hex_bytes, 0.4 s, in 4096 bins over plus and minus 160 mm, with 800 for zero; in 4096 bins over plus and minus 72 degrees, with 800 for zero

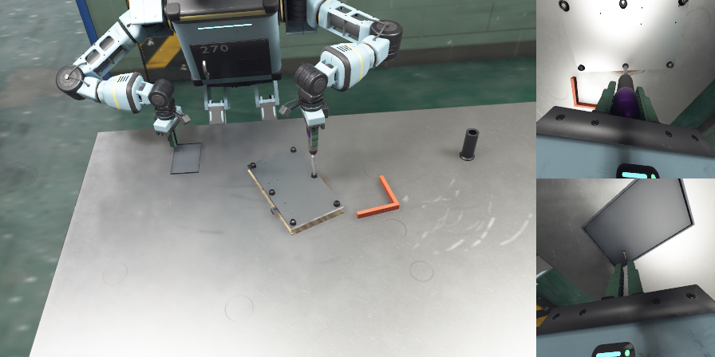R -422 1251 1444, 0 100 0, -35 0 -94, 9. L 49 1093 1246, 0 100 0, -19 0 98, 34. Base. Camera 1287, -5 71 70, 100 8 0

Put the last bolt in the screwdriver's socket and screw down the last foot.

800800800800800800EA48067FF81B800800800FF4800800800
